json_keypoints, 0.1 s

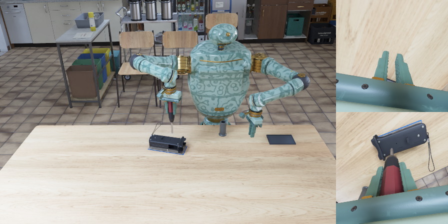R 479 -303 246, -2 2 -100, -38 -92 -1, 30. L 484 138 94, 2 -7 -100, -98 -18 -1, 15. Base. Camera 1987 -254 1078, -87 -4 -48, -2 100 -4
{"right": {"points": [482.0, -305.2, 366.0, 488.8, -280.4, 246.2, 469.9, -326.2, 245.9]}, "left": {"points": [481.6, 146.4, 213.4, 466.7, 135.0, 93.6, 501.0, 141.1, 93.8]}, "base": [0.0, 0.0, 0.000]}

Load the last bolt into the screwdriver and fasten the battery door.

{"right": {"points": [480.7, -321.6, 352.2, 481.6, -311.0, 232.3, 474.0, -329.5, 232.2]}, "left": {"points": [482.5, 144.8, 214.5, 464.8, 140.6, 94.6, 499.2, 146.6, 94.4]}, "base": [0.0, 0.1, 0.000]}
